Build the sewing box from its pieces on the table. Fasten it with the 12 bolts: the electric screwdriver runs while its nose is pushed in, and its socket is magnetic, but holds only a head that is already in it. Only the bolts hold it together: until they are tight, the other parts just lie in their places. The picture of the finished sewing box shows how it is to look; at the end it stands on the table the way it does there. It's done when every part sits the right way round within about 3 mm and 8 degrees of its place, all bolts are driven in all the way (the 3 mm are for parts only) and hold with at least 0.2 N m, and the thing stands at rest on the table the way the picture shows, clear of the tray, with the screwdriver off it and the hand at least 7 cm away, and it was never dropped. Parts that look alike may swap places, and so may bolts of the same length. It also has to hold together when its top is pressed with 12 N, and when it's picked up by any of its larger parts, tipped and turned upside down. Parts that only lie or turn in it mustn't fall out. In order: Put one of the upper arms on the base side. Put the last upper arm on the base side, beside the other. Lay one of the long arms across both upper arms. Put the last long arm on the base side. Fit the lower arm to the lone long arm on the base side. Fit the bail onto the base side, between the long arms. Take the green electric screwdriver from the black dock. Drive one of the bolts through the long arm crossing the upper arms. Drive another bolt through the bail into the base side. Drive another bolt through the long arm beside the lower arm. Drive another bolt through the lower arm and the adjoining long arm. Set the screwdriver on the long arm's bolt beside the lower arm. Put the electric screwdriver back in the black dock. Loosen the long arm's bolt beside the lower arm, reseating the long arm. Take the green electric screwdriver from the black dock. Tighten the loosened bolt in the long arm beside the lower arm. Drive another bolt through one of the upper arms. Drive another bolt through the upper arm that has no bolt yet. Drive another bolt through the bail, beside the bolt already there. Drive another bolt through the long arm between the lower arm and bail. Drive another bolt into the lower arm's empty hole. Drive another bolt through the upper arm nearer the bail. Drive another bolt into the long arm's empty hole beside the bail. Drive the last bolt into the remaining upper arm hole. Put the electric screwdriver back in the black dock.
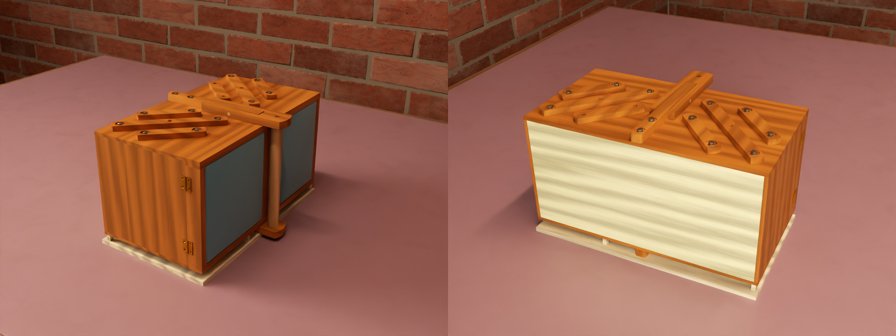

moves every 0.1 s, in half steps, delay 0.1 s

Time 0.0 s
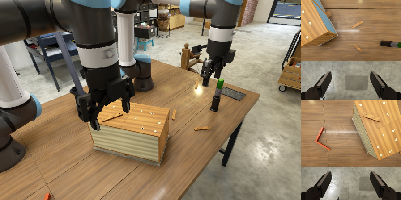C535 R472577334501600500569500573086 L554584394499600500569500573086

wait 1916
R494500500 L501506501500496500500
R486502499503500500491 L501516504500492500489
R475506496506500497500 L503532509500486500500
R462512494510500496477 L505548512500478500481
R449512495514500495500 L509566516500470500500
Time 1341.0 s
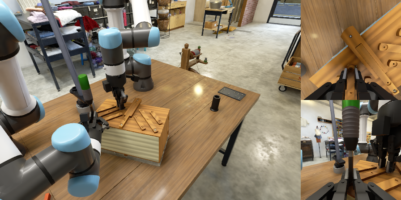C535 R438611380480500598598501520009 L463613398500600501555501417015

hold
hold
hold
hold
hold
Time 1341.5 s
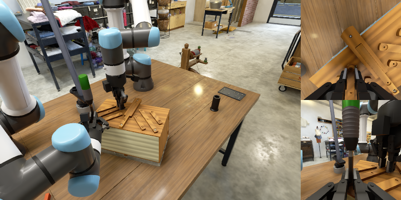C535 R438611380480500598598500520009 L463613398500600501555501417015

hold
hold
hold
hold
hold
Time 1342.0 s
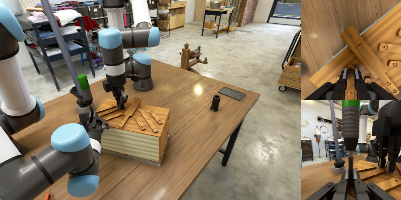C535 R438611380481500598598500519008 L463613398500600501555501417015

hold
hold
hold
hold
hold
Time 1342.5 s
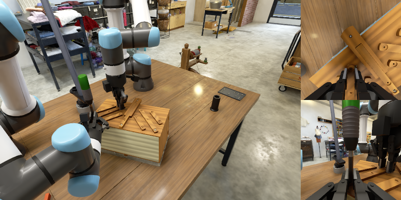C535 R438611380480500598598500520008 L463613398500600501555501417015

hold
hold
hold
hold
hold
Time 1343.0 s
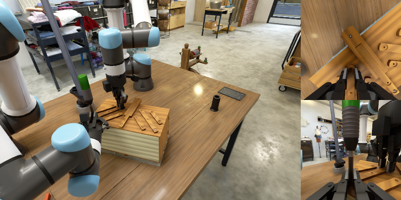C535 R438611380480500598598499520009 L463613398500600501555501417015

hold
hold
hold
hold
hold
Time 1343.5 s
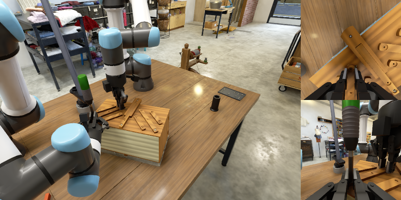C535 R438611380480500598598500520008 L463613398500600501555501417015

hold
hold
hold
hold
hold
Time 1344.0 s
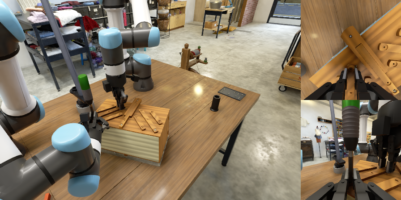C535 R438611380480500598598500520009 L463613398500600501555501417015

hold
hold
hold
hold
hold
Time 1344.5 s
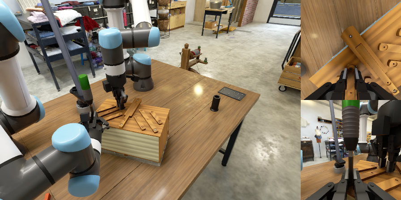C535 R438611380480500598598500520008 L463613398500600501555501417015

hold
hold
hold
R501500499500500497514
hold
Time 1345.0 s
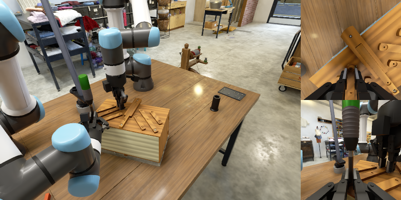C535 R438611380480500598598501520009 L463613398500600501555501417015

R500500500500500500494
R499500501500500500500
hold
hold
R500500500500500500497
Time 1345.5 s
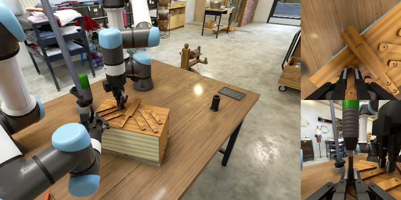C535 R438611380480500598598500520011 L463613398500600501555501417015

hold
R500500500500500500495
hold
R500500500500500500514
hold
